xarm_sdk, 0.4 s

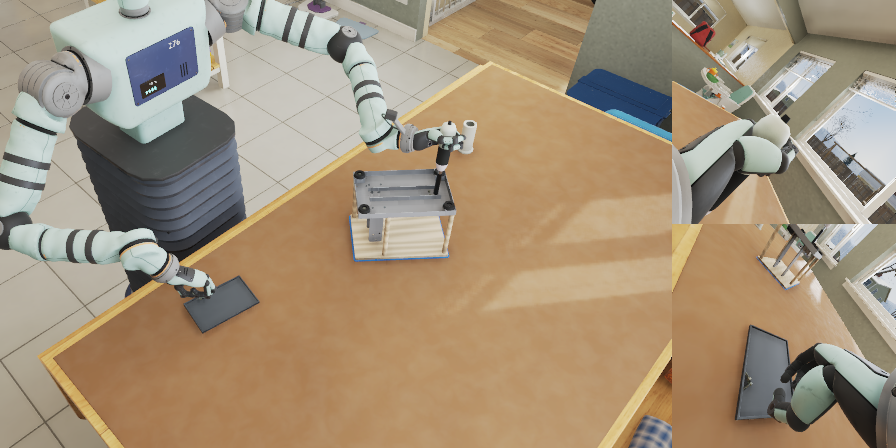R 407 -244 804, -3 -2 -100, 75 66 -4, 4, tips 14 27 90, 15 51 92, 5 36 62. L 727 274 1082, 94 -33 11, -33 -94 -4, 0, tips 31 -55 85, 17 -30 60, 5 -28 59. Base. Camera 1162 -674 1892, -44 54 -72, 77 64 1
right.set_servo_cartesian([406.8, -244.3, 804.5, -177.8, -0.1, 131.0])
right.set_gripper_position(37)
right.move_thumb(14.2, 27.4, 90.4)
right.move_index(15.0, 50.9, 92.0)
right.move_middle(4.9, 36.1, 62.1)
left.set_servo_cartesian([727.2, 274.0, 1081.8, -20.6, -83.4, -178.8])
left.set_gripper_position(0)
left.move_thumb(30.6, -54.7, 85.4)
left.move_index(16.7, -29.5, 60.2)
left.move_middle(4.6, -28.4, 59.4)
base.move(0.0, 0.0, 0.0)

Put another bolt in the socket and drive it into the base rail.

right.set_servo_cartesian([406.4, -244.6, 804.6, -177.8, -0.1, 131.0])
right.set_gripper_position(34)
right.move_thumb(14.8, 27.9, 90.4)
right.move_index(14.9, 51.0, 92.0)
right.move_middle(4.8, 36.2, 62.2)
left.set_servo_cartesian([726.7, 273.5, 1074.9, -21.7, -83.7, -177.7])
left.move_thumb(28.5, -63.5, 79.7)
left.move_index(17.6, -38.3, 40.8)
left.move_middle(4.7, -39.5, 46.5)
base.move(0.0, 0.1, 0.0)
